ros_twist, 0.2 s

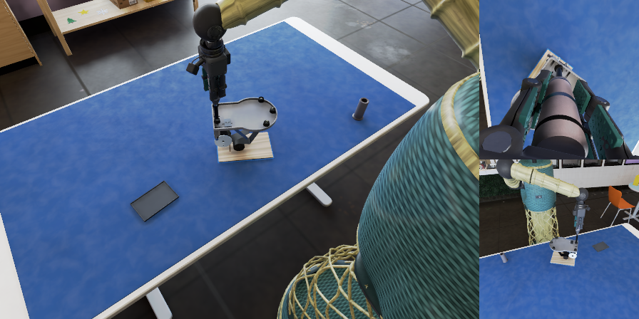R 678 280 356, 12 -3 -99, 99 1 12, 34. Base. Camera -41 544 981, 55 -27 -79, -44 -90 0

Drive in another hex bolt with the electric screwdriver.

twist: {linear: {x: 0.000, y: 0.000, z: 0.000}, angular: {x: 0.00, y: 0.00, z: 0.00}}
gripper: {position: 0.000}
cmd_vel: {linear: {x: 0.000, y: 0.000}, angular: {z: 0.00}}
